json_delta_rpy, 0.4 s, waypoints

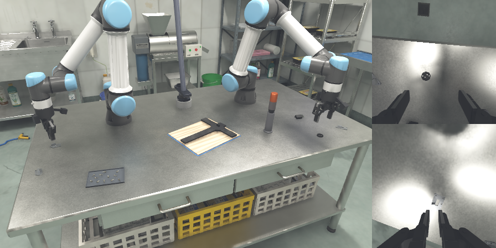R 227 -753 64, 0 0 -100, 91 42 0, 17. L 612 510 114, 0 0 -100, 9 -100 0, 85. Camera 1451 -521 700, -82 31 -48, 35 94 0

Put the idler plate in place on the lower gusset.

{"right": {"position": {"x": 0.0, "y": 0.0, "z": 0.1}, "grip": 0.19}, "left": {"position": {"x": -0.8, "y": 24.1, "z": 1.9}, "rotation": {"roll": 0.1, "pitch": 0.4, "yaw": 6.6}}}
